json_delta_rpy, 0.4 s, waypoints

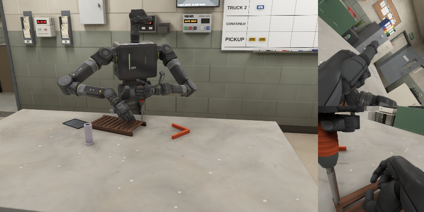R 495 -168 50, 24 52 -82, 97 -13 21, 6, tips 18 32 106, 18 62 108, 6 43 74, -10 40 66, -21 39 60. L 431 -162 231, -42 -91 7, -91 41 -6, 0, tips 67 -94 79, 22 -44 75, 5 -38 70, -12 -37 69, -29 -48 75. Base. Camera 1905 -591 618, -88 36 -31, 38 93 -1

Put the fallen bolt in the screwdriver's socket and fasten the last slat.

{"right": {"position": {"x": 0.2, "y": 0.1, "z": 0.0}, "thumb": {"thumb_x": 0.0, "thumb_y": 0.2, "thumb_z": 0.0}, "index": {"index_x": -0.1, "index_y": -0.6, "index_z": -0.1}, "middle": {"middle_x": 0.4, "middle_y": 0.1, "middle_z": -0.7}, "ring": {"ring_x": -0.1, "ring_y": 0.2, "ring_z": -0.4}, "little": {"little_x": -0.3, "little_y": 0.0, "little_z": -0.3}}, "left": {"position": {"x": 0.8, "y": 0.5, "z": -5.9}, "rotation": {"roll": 0.2, "pitch": -0.2, "yaw": 0.0}, "thumb": {"thumb_x": -1.8, "thumb_y": -1.6, "thumb_z": 0.1}, "index": {"index_x": 0.5, "index_y": -1.0, "index_z": -3.3}, "middle": {"middle_x": 0.8, "middle_y": -2.1, "middle_z": -3.5}, "ring": {"ring_x": 0.0, "ring_y": -0.4, "ring_z": -2.7}, "little": {"little_x": 0.0, "little_y": 0.2, "little_z": -1.2}}}
